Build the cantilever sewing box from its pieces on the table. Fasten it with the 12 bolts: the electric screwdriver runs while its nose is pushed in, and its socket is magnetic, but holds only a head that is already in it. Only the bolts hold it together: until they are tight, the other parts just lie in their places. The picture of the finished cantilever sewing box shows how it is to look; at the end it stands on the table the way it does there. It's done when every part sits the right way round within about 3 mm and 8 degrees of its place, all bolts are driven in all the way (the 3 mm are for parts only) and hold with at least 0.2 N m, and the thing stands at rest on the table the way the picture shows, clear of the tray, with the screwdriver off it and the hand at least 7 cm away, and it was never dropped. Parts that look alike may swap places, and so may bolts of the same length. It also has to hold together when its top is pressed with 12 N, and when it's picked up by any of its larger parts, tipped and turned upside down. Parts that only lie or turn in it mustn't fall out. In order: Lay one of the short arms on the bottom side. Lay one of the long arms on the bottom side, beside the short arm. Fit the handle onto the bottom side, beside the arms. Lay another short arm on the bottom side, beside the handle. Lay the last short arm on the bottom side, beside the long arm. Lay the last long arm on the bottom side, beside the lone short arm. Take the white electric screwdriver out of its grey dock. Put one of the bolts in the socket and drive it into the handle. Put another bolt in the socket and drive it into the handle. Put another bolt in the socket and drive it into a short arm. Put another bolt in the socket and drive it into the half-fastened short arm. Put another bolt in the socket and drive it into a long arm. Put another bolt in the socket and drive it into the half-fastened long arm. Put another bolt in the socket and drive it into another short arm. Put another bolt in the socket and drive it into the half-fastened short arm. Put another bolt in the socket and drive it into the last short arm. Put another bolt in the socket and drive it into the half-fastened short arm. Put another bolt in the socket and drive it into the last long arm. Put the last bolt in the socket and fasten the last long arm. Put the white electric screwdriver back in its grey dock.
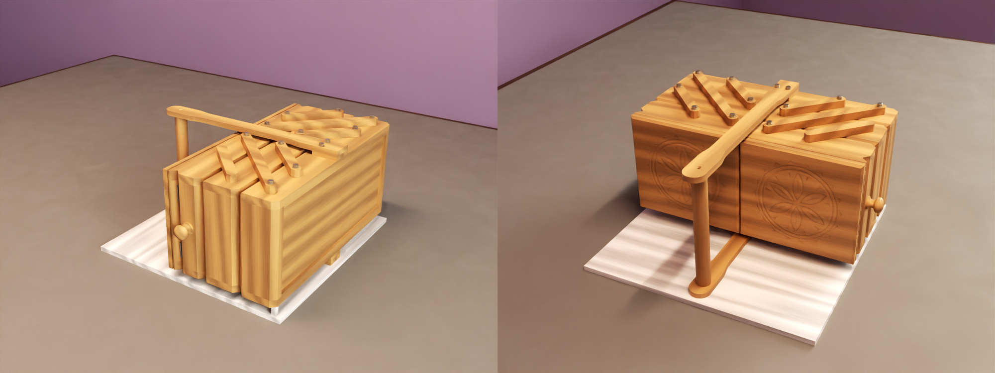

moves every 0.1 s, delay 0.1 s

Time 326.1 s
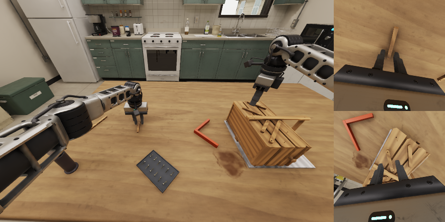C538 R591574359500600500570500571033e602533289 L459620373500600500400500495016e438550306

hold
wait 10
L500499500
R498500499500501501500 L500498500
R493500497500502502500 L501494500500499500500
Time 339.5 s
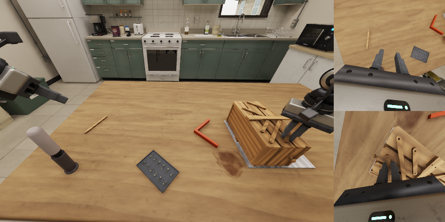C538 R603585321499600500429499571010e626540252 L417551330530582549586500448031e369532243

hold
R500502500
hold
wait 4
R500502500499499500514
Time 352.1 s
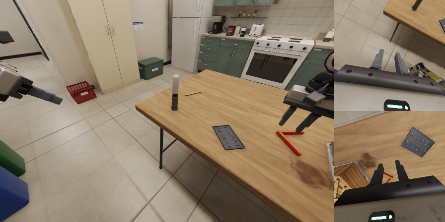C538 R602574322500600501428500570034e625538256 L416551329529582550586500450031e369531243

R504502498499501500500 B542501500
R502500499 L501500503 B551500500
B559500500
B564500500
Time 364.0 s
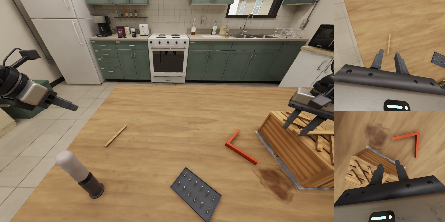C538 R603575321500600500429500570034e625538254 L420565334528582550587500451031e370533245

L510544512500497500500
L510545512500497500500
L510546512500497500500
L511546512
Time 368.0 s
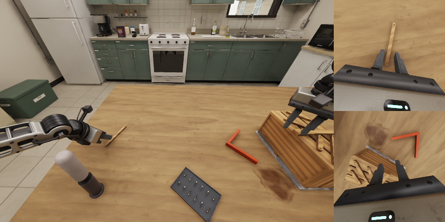C538 R603574321500600500429500570034e625538254 L428613342524582552591500459026e374547257

L498517494
L499514497
L500510499
L500506500
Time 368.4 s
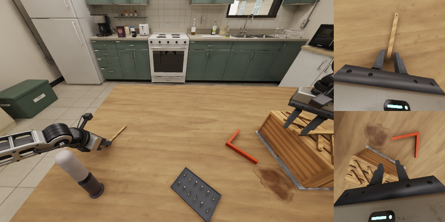C538 R603574321500600500429500570034e625538254 L428618340524582552591500459026e374549257

hold
L500501500
L500500500500500501474
hold
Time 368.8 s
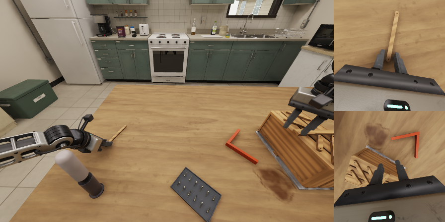C538 R603574321500600500429500570034e625538254 L428619340523582552591500459011e374549257

hold
hold
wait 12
L500498500
L500494500500500499500
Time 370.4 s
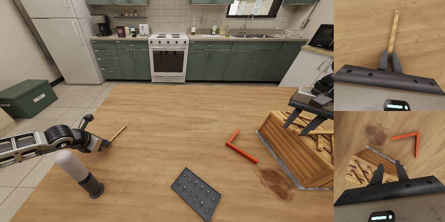C538 R603574321500600500429500570034e625538254 L428619340523582552591500459010e374549257

L501489500
L504483497497502497500
L508477493494504494500
L511472489490505491500
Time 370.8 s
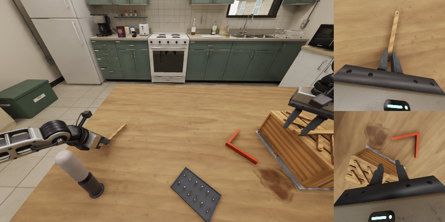C538 R603575321500600500429500570034e625538254 L430612339529583548590494457010e373546256

L516469484486507487500
L520467480483509484500
L522464478480510481500
L524462476479511481500
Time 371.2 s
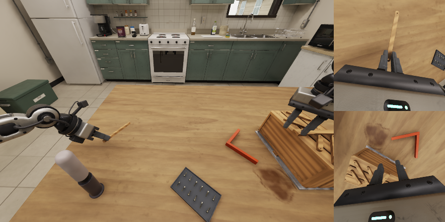C538 R603574321500600500429500570034e625538254 L437598331551583524580464452010e373543256

L525461474478512481500
L524461474477512481500
L523461475476512482500e508501518
L522461476477512483500
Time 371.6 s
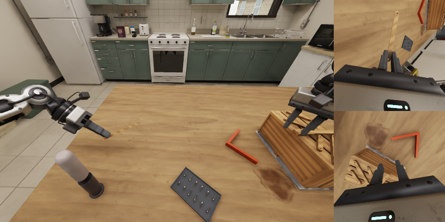C538 R603575321500600500429500570034e625538254 L447582320573567488557430457010e375544262

L522460476477513484500
L521459476476513484500
L520459476476514485500
L519459476476514486500
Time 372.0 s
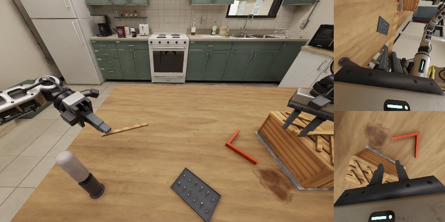C538 R603575321500600500429500570034e625538254 L456565310580539455532408477010e380547270

L518458478477514486500
L516460479478514487500
L515463481479514488500
L512469484483512490500e511504513
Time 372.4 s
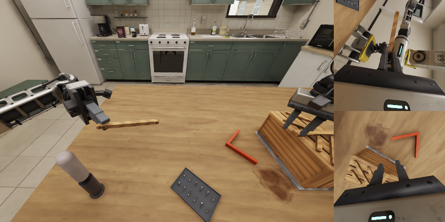C538 R603575321500600500429500570034e625538254 L463548301573506432511401504010e386550278

L509477489487509492500
L505485493492505495500
L503492496496503498500
hold
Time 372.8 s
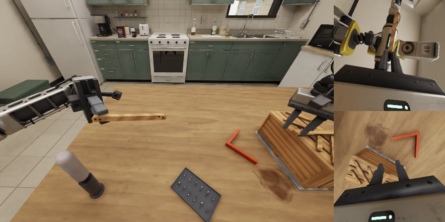C538 R603575321500600500429500570034e625538254 L466540298566490425504401516010e388551280

hold
L500500500500500500500
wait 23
R499500500500501500500 L501501500
R496499500500504500500 L502502501502499500500
R490499500500510500500 L504505502506496501500
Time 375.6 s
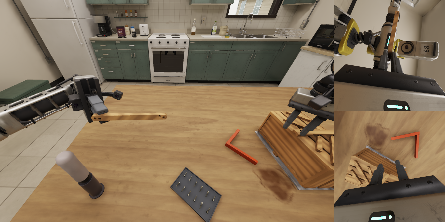C538 R603575321500600500430500571034e625538254 L467540298566491425504401516010e388551281

R483498501500517500500 L507509503511494501500
R474498501500526500500 L510513504517491502500
R466497502500534500500 L513517506522489503500
R461497501500539500500 L514520508526488505500
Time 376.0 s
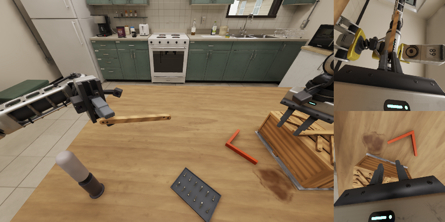C538 R594574321500600500454500589034e623539259 L470545299573506432506400497010e386549279

R458496501500542500500 L515521509528489506500
R457496501500543500500e489498523 L515521510530490506500
R457496502500544501503e488493524 L514521510530491507500
R456496501500544501500e488488524 L513521510530491509500
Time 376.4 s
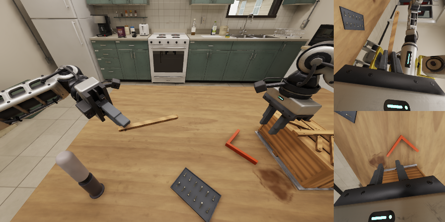C538 R576573321500600500513500599034e619540269 L476554303580537453518411459010e384547276

R457496501500544500496e485488525 L513522510530492510500e495491497
R457494501500545500500e483486525 L513520511530494511500
R457495501500545501495 L513519511529496513500e502488504
R457497501500544501500e479487525 L512520510528496514500
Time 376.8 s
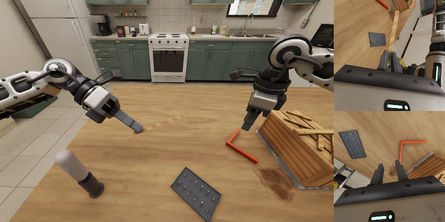C538 R558571322500600500570500571032e611535280 L482564307575564484535440428010e383542277

R457498502500544500500e477485525 L511521511527497515500e508496512
R457495502500545500500 L510517511526498515500
R457496501500545500500 L508515510522498514500
R457495502500544500500 L506509508517498511500
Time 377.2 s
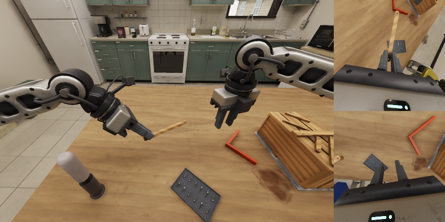C538 R539570322500600500599500514032e600530291 L487571312559579514547480414010e388540283

R457496502500543501500 L504507505512499509500
R457496503500543501500 L502504503507500505500
R459496502500543500500e466490517 L501502501504500503500
R461496501500541500500 Le501498502
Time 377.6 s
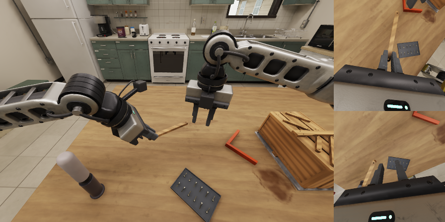C538 R521568323500600500588500453032e585527299 L488574314550582527549499413010e391540286

R465497501501537500500 L500500500500500500500
R473497501501529500500
R480498501500521500500
R488499500500512501500
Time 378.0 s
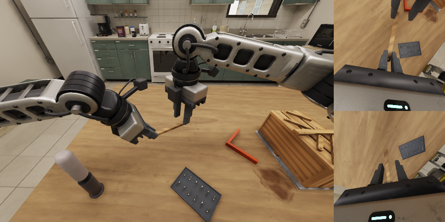C538 R508565323501600500556500417032e575523303 L488572314550582528549500413010e391537286

R495501500500505501500
R499501500
R499500500500500500500
hold
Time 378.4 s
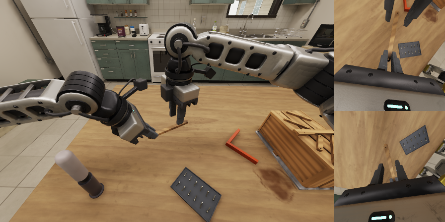C538 R505565323500600500549500413032e574523303 L488573314550582528549500413010e391537286

R500500500
hold
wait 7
R500501500
R500503500500500500497
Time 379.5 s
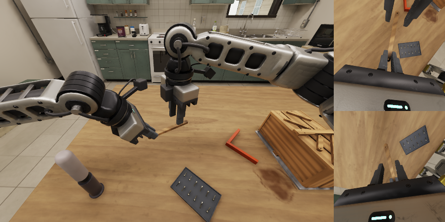C538 R505565323500600500549500413032e574523303 L488573314550582528549500413010e391537286

R500507500500500500507
R500511500500500500496
R500514500
R500514500
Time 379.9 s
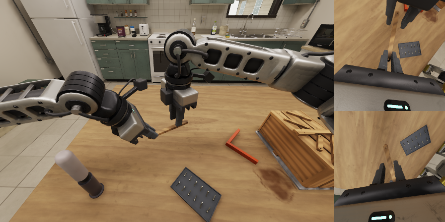C538 R505570323500600500549500413025e574525303 L488573314550582528549500413010e391537286

R500513500
R500510499
R500506500
R500502500500500500503
